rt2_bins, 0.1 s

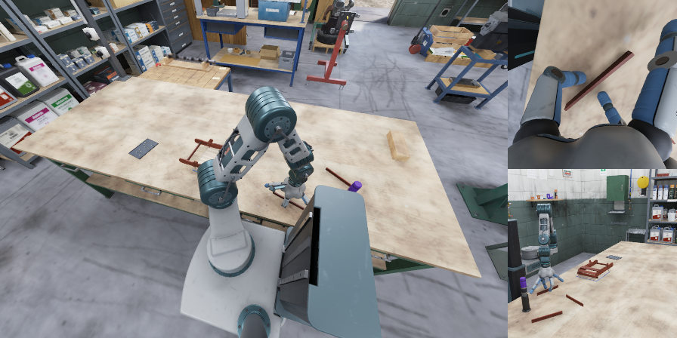R -110 -306 26, 1 0 -100, -30 -95 -1, 36, tips 0 -28 157, 124 0 138, 0 27 158, -124 0 138. Base. Head -75 54. Camera -41 92 778, 15 -57 -81, -97 -26 0

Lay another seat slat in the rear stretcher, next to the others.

0 128 128 127 128 128 128 202 128 130 128 128 128 128 128 126 128 128 128 128 128 128 128 128 128
